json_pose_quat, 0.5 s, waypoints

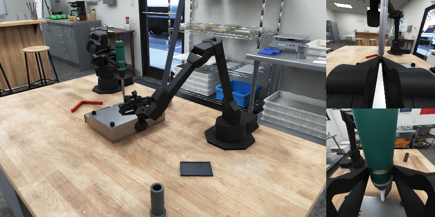R 339 97 316, -8 95 -31, 100 9 1, 37. L 342 109 174, -13 -99 1, -99 13 -1, 2. Camera 943 953 587, -64 -65 -41, -71 71 -2
{"right": {"position": [0.339, 0.097, 0.316], "rotation": [0.430, -0.546, -0.598, -0.398], "gripper": 0.037}, "left": {"position": [0.342, 0.109, 0.174], "rotation": [0.533, 0.462, -0.531, 0.469], "gripper": 0.002}}

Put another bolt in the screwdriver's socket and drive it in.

{"right": {"position": [0.338, 0.098, 0.317], "rotation": [0.433, -0.546, -0.597, -0.398], "gripper": 0.027}, "left": {"position": [0.340, 0.109, 0.177], "rotation": [0.538, 0.457, -0.531, 0.469], "gripper": 0.000}}
